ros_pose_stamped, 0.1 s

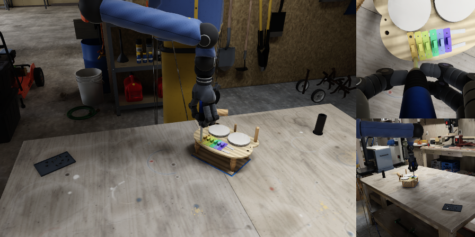R 722 76 185, 1 -1 -100, 82 57 1, 13, tips 0 -20 158, 15 16 159, -15 14 159. Base. Camera 1749 15 793, -87 -3 -50, -3 100 0
pose: {position: {x: 0.7222, y: 0.0760, z: 0.1847}, orientation: {x: 0.463, y: 0.887, z: 0.000, w: 0.008}}
gripper: {position: 0.0130}
thumb: {thumb_x: 0.0000, thumb_y: -0.0205, thumb_z: 0.1580}
index: {index_x: 0.0152, index_y: 0.0155, index_z: 0.1590}
middle: {middle_x: -0.0152, middle_y: 0.0145, middle_z: 0.1590}
base: {forward: 0.0000, left: 0.0000, turn_left: 0.000}

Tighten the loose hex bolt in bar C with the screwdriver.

pose: {position: {x: 0.7224, y: 0.0750, z: 0.1808}, orientation: {x: 0.463, y: 0.886, z: -0.003, w: 0.011}}
gripper: {position: 0.0003}
thumb: {thumb_x: 0.0000, thumb_y: -0.0049, thumb_z: 0.1497}
index: {index_x: 0.0152, index_y: -0.0007, index_z: 0.1493}
middle: {middle_x: -0.0152, middle_y: 0.0043, middle_z: 0.1550}
base: {forward: 0.0001, left: 0.0000, turn_left: 0.001}
